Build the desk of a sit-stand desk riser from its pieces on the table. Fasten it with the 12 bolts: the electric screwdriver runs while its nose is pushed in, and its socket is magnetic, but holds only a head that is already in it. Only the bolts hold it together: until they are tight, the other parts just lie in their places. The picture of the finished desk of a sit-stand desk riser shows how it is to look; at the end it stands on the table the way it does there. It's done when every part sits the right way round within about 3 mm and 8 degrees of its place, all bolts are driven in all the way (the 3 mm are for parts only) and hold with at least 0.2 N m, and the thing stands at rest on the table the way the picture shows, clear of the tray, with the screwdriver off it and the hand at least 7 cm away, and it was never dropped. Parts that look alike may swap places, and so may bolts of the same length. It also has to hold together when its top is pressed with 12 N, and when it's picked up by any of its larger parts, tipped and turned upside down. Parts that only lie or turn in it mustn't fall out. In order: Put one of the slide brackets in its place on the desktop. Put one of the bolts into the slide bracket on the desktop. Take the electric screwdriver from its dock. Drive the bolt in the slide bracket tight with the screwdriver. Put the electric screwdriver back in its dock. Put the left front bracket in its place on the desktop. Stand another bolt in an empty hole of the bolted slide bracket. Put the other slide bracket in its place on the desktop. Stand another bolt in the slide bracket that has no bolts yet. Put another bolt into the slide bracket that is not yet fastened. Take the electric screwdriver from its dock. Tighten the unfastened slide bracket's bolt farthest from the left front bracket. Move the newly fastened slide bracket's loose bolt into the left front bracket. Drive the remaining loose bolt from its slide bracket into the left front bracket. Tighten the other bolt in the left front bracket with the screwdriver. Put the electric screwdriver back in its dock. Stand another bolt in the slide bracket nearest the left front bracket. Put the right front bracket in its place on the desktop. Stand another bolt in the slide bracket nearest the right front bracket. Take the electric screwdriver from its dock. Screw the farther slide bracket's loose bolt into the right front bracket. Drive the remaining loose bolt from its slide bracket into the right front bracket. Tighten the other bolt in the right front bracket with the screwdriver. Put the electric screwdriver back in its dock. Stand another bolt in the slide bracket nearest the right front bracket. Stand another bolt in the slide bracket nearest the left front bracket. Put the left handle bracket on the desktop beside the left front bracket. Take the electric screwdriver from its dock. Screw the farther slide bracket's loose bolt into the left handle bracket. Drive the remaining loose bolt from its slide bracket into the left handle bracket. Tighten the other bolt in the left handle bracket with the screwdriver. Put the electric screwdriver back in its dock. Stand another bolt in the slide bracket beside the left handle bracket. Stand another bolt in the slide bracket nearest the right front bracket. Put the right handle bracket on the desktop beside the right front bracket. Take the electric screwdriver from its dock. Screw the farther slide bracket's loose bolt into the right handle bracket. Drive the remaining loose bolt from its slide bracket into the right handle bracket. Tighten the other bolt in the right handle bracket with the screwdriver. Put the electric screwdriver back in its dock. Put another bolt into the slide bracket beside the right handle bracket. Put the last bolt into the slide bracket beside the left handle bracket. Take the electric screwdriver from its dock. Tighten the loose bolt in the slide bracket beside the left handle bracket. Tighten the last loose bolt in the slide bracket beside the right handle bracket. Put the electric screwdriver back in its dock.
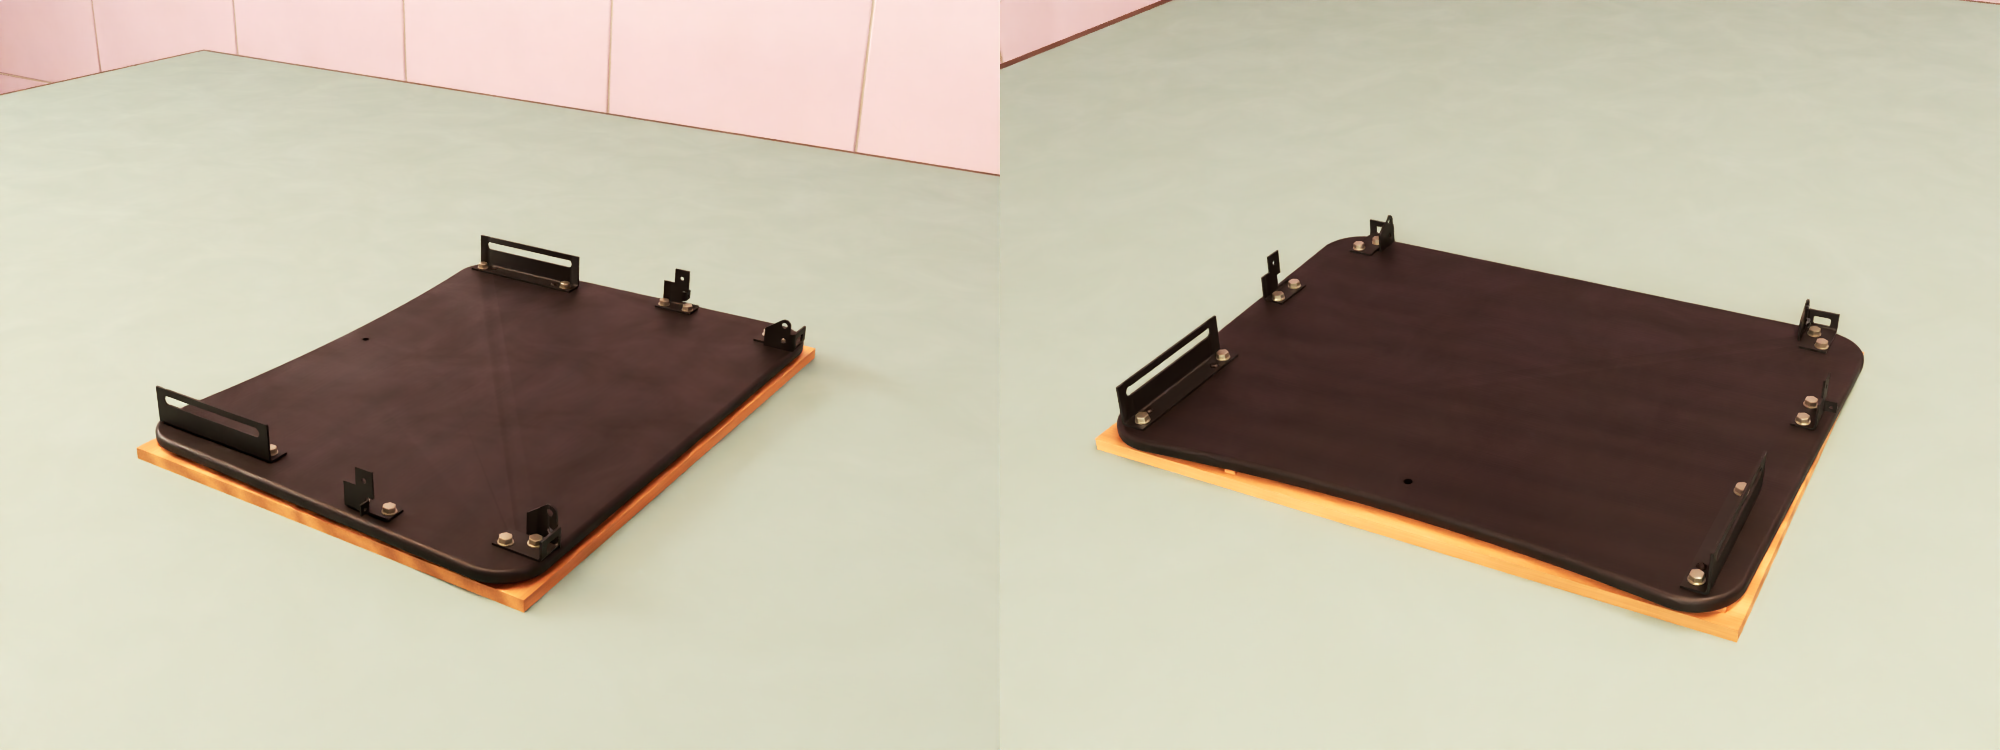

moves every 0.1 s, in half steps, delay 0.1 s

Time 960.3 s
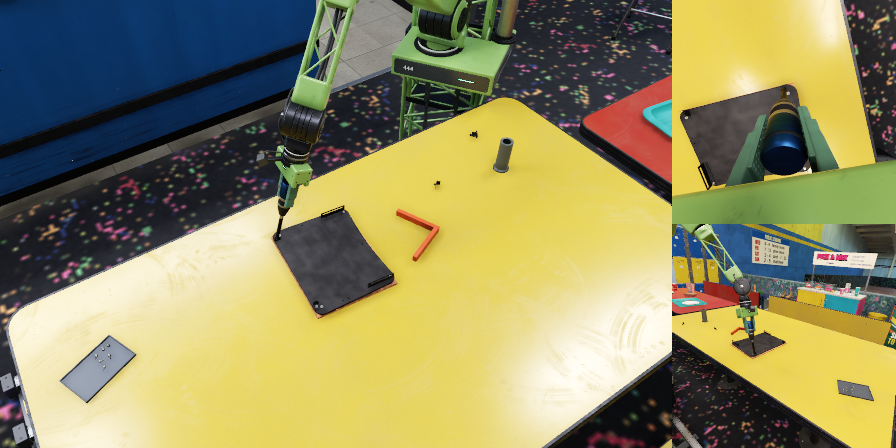C548 R457772513472595486453499588035e514629591

R509506505496500502500
R509506505498500501500
R507506505498500501500
R507506505496500502500
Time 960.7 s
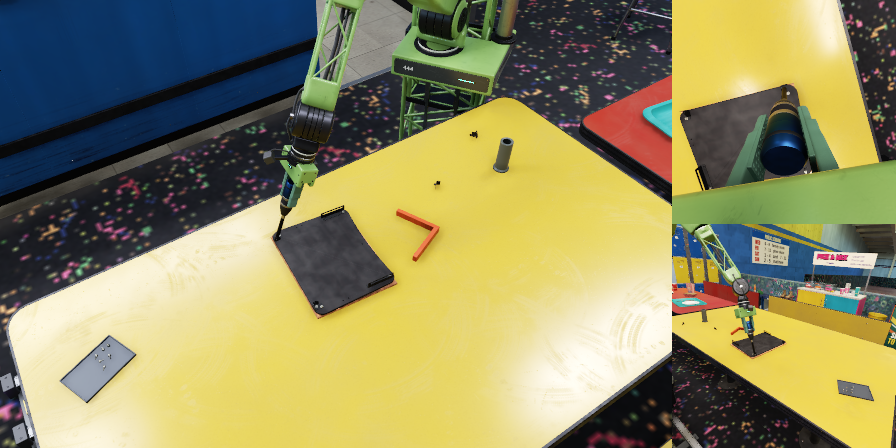C548 R459773514467593484454499589035e517628591

R506506504
R504504500500500500500
R503504501
R501504502497500499500
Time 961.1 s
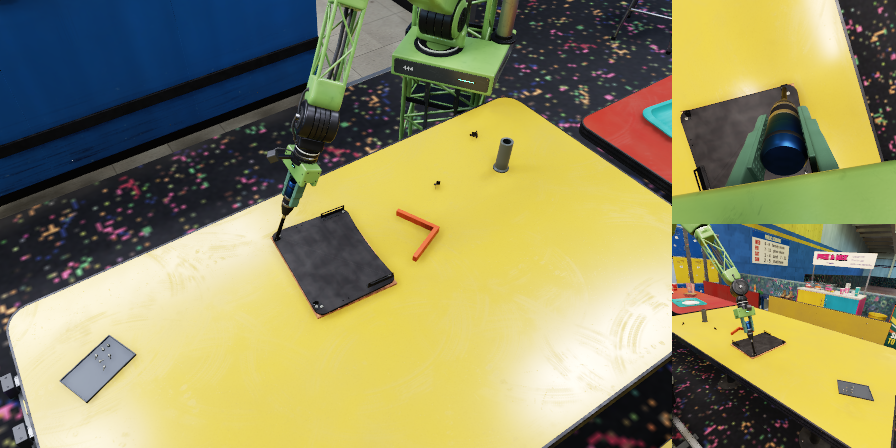C548 R460773514465592483454499589035e518627591

hold
R500502500
R500502500
R501500502
